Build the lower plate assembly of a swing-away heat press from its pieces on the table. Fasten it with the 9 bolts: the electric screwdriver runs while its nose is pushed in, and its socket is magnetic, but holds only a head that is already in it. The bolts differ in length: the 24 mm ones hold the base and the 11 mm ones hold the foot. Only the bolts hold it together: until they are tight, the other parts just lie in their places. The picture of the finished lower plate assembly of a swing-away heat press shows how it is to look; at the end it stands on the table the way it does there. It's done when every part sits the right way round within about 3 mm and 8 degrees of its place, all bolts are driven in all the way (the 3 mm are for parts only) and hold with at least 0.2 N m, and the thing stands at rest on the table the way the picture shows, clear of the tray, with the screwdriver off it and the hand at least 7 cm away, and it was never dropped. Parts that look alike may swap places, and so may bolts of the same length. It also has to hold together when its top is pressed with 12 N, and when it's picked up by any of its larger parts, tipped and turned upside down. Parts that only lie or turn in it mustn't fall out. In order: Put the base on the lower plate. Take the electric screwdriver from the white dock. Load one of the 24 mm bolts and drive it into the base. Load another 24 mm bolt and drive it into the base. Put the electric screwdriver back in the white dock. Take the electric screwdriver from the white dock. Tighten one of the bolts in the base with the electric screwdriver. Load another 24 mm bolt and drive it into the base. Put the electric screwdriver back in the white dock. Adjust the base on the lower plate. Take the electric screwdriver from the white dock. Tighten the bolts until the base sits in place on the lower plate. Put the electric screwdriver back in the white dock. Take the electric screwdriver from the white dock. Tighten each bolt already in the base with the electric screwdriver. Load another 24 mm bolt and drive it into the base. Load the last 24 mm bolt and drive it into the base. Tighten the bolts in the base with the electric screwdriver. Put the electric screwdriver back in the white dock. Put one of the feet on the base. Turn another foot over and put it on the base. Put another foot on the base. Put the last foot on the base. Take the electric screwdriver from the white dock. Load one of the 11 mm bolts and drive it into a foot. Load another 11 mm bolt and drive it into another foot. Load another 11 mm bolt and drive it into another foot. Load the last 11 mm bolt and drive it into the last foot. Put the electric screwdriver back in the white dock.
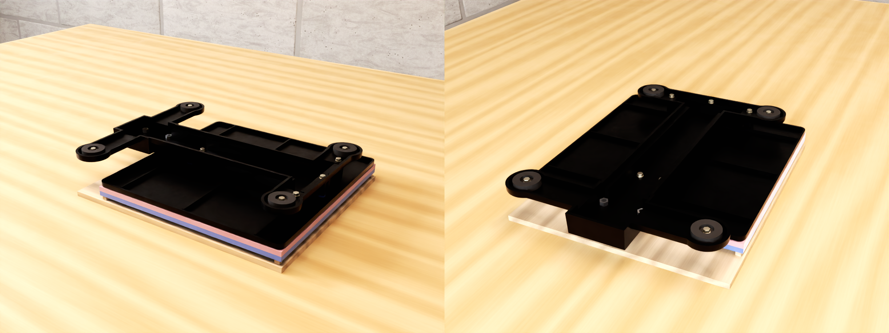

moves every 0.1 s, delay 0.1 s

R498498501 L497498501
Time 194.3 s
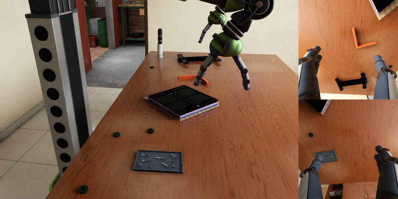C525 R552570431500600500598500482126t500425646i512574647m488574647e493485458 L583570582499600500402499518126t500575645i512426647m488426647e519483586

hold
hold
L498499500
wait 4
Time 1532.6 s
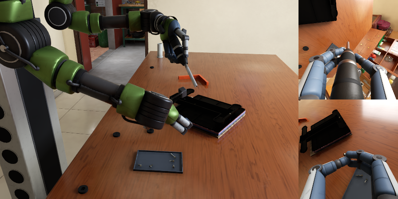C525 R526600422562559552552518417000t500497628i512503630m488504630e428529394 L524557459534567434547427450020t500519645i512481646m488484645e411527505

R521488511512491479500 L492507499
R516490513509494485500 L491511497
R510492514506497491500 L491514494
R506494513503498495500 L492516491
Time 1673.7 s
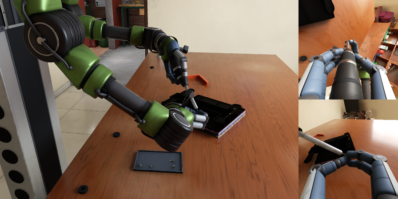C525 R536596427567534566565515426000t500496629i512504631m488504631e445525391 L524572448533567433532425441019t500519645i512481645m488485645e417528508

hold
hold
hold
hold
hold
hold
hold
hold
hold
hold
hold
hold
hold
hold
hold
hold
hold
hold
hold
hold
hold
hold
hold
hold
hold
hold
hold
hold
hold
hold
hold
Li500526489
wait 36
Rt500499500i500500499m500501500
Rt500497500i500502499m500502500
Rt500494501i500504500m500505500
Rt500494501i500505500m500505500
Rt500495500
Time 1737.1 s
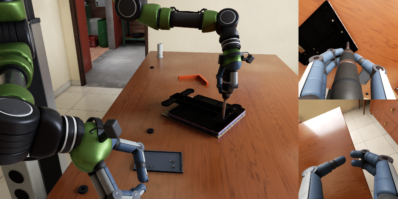C525 R494580333573566483465515408010t500486630i512513631m488513631e412530403 L564587454497600500516501401019t500519645i512481645m488485645e480518494

L508478514
L516477526500500499500m500520491
L522481536
L528486543
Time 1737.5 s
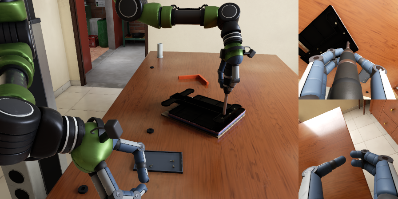C525 R494580333573566483465515408010t500486630i512513631m488513631e412530403 L567582459497600500516500401019t500519645i512481645m488485645e482518496

L530489545500500499500
L527491539
L520493530
L512495519
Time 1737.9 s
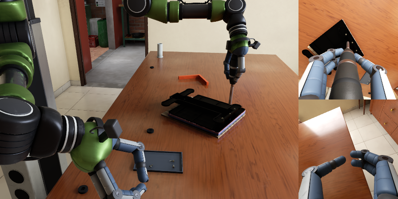C525 R494580333573566483465515408010t500486630i512513631m488513631e412530403 L575579470498600500516500401019t500519645i512481645m488485645e488515499

hold
hold
hold
hold
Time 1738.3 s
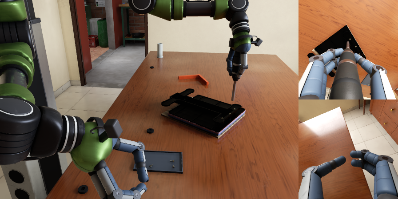C525 R494580333573566483465515408010t500486630i512513631m488513631e412530403 L578578475498600500516500401019t500519645i512481645m488485645e491513500

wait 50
Li500527488
hold
hold
hold
hold
hold
hold
hold
hold
hold
hold
hold
hold
hold
hold
hold
hold
hold
hold
hold
hold
hold
hold
hold
hold
hold
hold
hold
hold
hold
hold
hold
hold
hold
hold
hold
hold
L499499500
L500501499
L502504497
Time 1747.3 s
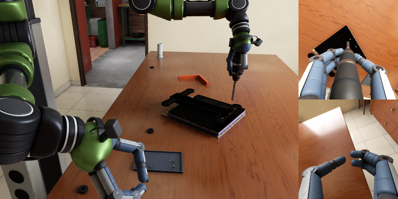C525 R494580333573566483465515408010t500486630i512513631m488513631e412530403 L579578475498600500516500401019t500519645i512481645m488485645e491513500

L503507495
L504510495
L503511495
L502511497
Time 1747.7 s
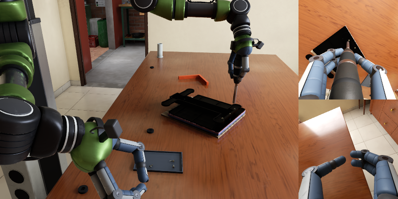C525 R494580333573566483465515408010t500486630i512513631m488513631e412530403 L580582473498600500516500401019t500519645i512481645m488485645e493511500

L501507498
L501504499
hold
L499500500
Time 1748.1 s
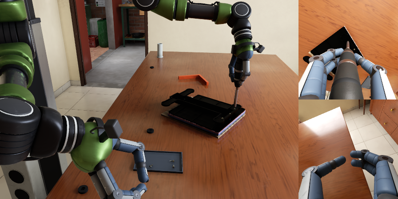C525 R494580333573566483465515408010t500486630i512513631m488513631e412530403 L581584473498600500516500401019t500519645i512481645m488485645e495510499

hold
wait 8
L499499501
L499501501
L499504501
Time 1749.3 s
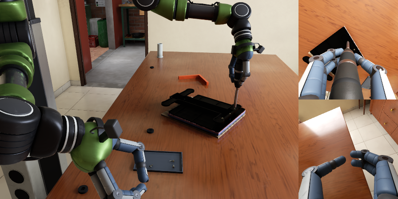C525 R494580333573566483465515408010t500486630i512513631m488513631e412530403 L581584473498600500516500401019t500519645i512481645m488485645e495510499

L499505500
L499506500
L499506500
L498507500
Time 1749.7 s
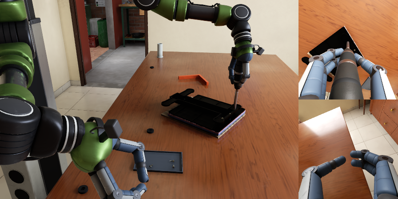C525 R494580333573566483465515408010t500486630i512513631m488513631e412530403 L581586473498600500516500401019t500519645i512481645m488485645e495509499

hold
L498503501
L498502501
L498503501
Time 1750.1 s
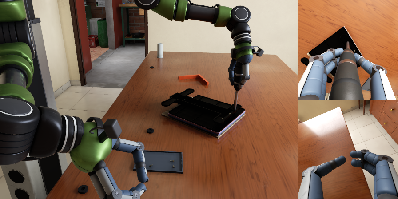C525 R494580333573566483465515408010t500486630i512513631m488513631e412530403 L581587473499600500516500401019t500519645i512481645m488485645e496509499

hold
hold
L498503501
hold
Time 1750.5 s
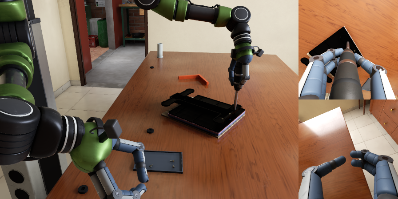C525 R494580333573566483465515408010t500486630i512513631m488513631e412530403 L581588473498600500516500401019t500519645i512481645m488485645e496509499

L498503501
L498503501
L498504501
hold
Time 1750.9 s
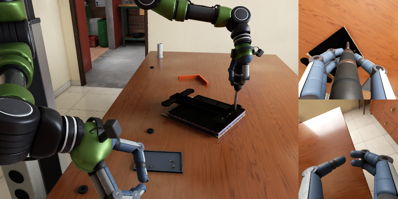C525 R494580333573566483465515408010t500486630i512513631m488513631e412530403 L581588473498600500516500401019t500519645i512481645m488485645e496509499

hold
hold
hold
hold
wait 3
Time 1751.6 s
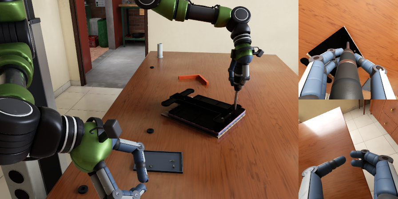C525 R494580333573566483465515408010t500486630i512513631m488513631e412530403 L581588473498600500516500401019t500519645i512481645m488485645e496509499

hold
hold
hold
hold
hold
Lm500520490
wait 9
L498502500
L498500500
L498495500
L498490500
L495483498
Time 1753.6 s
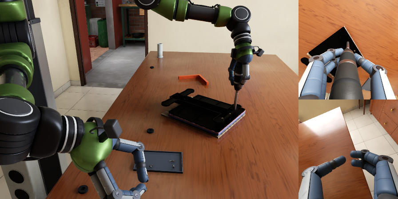C525 R494580333573566483465515408010t500486630i512513631m488513631e412530403 L581587473498600500516500401019t500519645i512481645m488485645e495509499

L491476494
L481473487
L473475481
L472482479
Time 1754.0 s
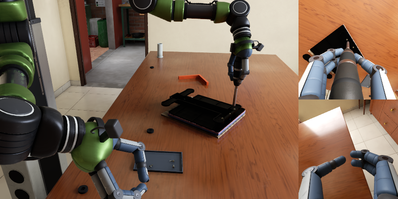C525 R494580333573566483465515408010t500486630i512513631m488513631e412530403 L577580470498600500516500401019t500519645i512481645m488485645e489514498

L477487482
L485493488500500501500
hold
hold
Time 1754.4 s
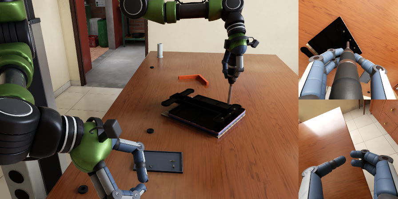C525 R494580333573566483465515408010t500486630i512513631m488513631e412530403 L571577465498600500516500401019t500519645i512481645m488485645e484517497

hold
hold
hold
hold
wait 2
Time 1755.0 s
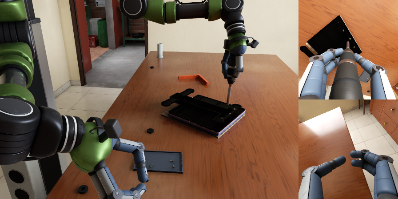C525 R494580333573566483465515408010t500486630i512513631m488513631e412530403 L571577465498600500516500401019t500519645i512481645m488485645e484517497

hold
hold
hold
hold
hold
Lt500469484
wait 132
Lm500520491
hold
hold
hold
hold
hold
hold
hold
hold
hold
hold
hold
hold
hold
hold
L499499501
L500501500
L501504499
L503508497
L504512496
